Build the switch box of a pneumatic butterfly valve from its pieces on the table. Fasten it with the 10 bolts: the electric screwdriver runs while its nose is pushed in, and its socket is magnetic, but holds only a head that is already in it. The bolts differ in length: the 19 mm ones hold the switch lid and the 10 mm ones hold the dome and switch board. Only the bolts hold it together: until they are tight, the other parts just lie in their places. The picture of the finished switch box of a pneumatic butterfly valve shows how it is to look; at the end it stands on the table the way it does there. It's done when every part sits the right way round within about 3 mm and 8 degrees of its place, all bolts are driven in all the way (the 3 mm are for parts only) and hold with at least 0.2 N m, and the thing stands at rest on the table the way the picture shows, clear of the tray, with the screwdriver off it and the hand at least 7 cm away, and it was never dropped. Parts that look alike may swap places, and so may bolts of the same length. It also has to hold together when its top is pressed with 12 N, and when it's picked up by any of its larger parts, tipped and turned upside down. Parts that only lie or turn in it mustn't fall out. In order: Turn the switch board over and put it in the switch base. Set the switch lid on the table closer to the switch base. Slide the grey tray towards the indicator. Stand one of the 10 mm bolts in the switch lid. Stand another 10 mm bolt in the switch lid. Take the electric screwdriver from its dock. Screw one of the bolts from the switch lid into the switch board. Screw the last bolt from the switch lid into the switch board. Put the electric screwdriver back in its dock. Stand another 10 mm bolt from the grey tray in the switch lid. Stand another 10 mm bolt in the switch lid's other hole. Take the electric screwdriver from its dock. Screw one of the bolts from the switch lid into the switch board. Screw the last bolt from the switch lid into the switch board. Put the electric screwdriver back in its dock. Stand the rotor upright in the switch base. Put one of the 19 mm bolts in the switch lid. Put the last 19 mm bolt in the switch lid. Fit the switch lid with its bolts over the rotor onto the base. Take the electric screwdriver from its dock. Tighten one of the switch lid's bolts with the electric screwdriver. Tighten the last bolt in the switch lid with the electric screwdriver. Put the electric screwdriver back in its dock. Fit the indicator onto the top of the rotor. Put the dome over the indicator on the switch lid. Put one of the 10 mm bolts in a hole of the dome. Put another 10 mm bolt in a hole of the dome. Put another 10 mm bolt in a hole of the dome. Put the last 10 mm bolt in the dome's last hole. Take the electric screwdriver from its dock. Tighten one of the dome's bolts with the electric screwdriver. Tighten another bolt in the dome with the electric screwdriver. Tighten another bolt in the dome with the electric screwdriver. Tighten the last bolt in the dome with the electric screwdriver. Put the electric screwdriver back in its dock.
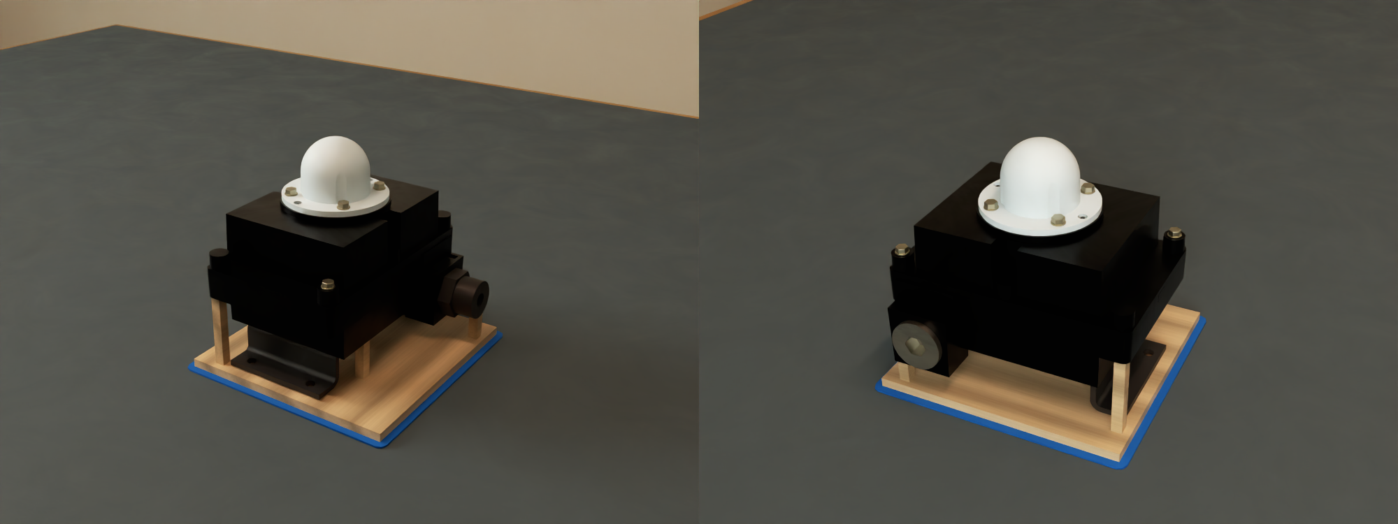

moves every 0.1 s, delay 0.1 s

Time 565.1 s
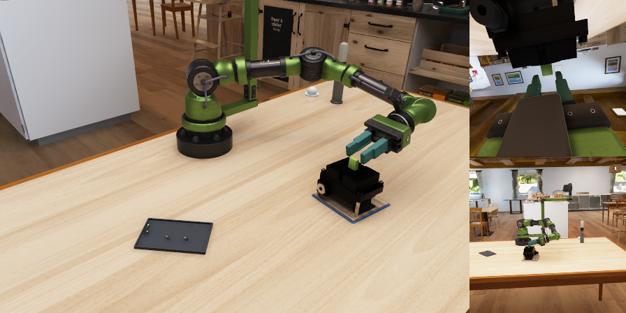C529 R568608449421527445557502418032e553578527

R500494522514497501500
R501499527517496501500e494477514
R501502529518496501500
R501503530518495500500e491474510
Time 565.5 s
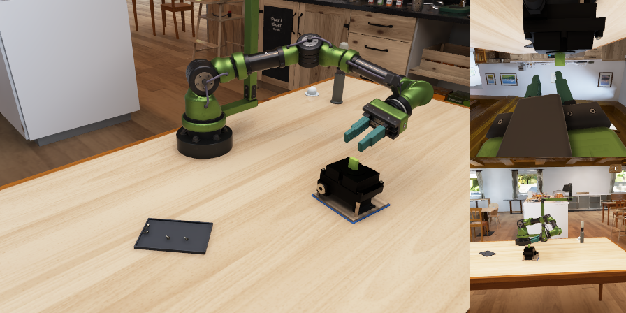C529 R568605458423536448561518423032e551569533

R501503530518494500500e489468505
R501503530518494500500e487467500
R501503529518494500500e487470498
R501503529518493500524e487473498
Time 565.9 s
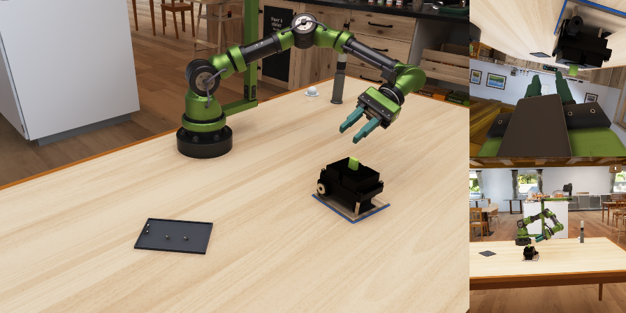C529 R569607471427549453567538436032e546557536

R501503529518492500500e486474496
R500503530518492499500e486474492
R501503529518492499500e486475489
R502503530517491499500e487478487
